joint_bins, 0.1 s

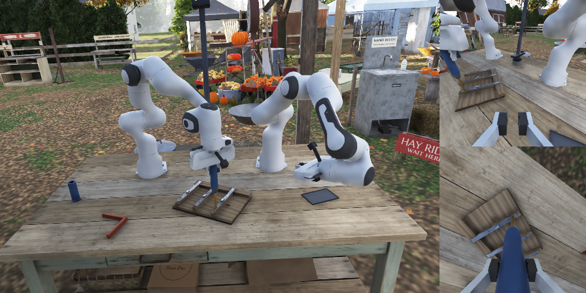R joints 19 17 22 114 -9 50 16, 520 29 228, 1 0 -100, 50 -87 0, 32. L joints -24 41 9 86 27 126 28, 540 394 240, -75 -63 -19, -64 76 0, 14. Camera 1645 69 798, -93 -1 -38, 1 100 -5

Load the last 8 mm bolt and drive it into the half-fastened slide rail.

128 128 128 129 128 127 128 0 128 128 128 128 128 128 128 43
